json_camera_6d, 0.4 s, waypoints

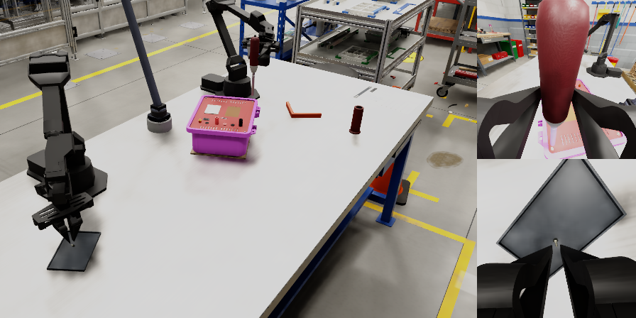R -452 211 1215, -3 86 52, -69 35 -63, 10. L 60 -388 1736, -32 69 -65, -95 -18 27, 34. Camera 852, 3 -86 -52
{"right": {"position": [-0.452, 0.211, 1.215], "rotation": [0.719, 0.379, -0.582, -0.694, 0.353, -0.628], "gripper": 0.010}, "left": {"position": [0.060, -0.388, 1.736], "rotation": [-0.073, -0.697, -0.713, -0.946, -0.179, 0.271], "gripper": 0.034}}

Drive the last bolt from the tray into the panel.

{"right": {"position": [-0.452, 0.214, 1.217], "rotation": [0.716, 0.372, -0.590, -0.697, 0.346, -0.628], "gripper": 0.010}, "left": {"position": [0.060, -0.388, 1.736], "rotation": [-0.073, -0.697, -0.713, -0.946, -0.179, 0.271], "gripper": 0.024}}
